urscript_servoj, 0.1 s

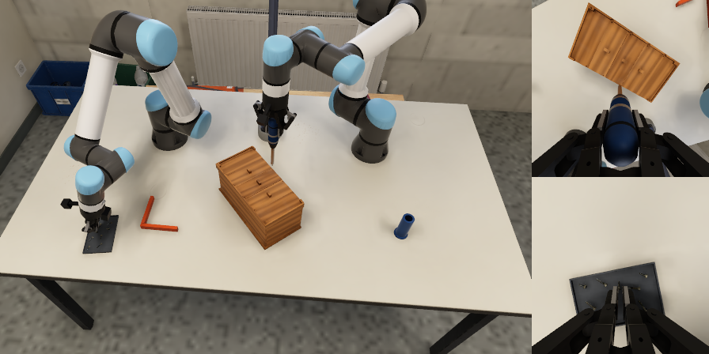R joints -24 16 124 146 106 68, 538 -561 52, -1 -28 -96, -100 5 0, 6. L joints 39 -6 95 90 89 17, 323 32 351, 0 -2 -100, -37 -93 1, 34. Camera 1195 72 1197, -62 -5 -78, -8 100 0
servoj([-0.4247, 0.2758, 2.1653, 2.5421, 1.8431, 1.1851]) # right
rq_move(236) # right
servoj([0.6795, -0.1073, 1.6653, 1.5673, 1.5611, 0.2996]) # left
rq_move(155) # left

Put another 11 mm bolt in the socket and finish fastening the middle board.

servoj([-0.4215, 0.3032, 2.1737, 2.6030, 1.8987, 1.1998]) # right
rq_move(231) # right
servoj([0.6784, -0.1088, 1.6634, 1.5646, 1.5589, 0.2971]) # left
rq_move(183) # left
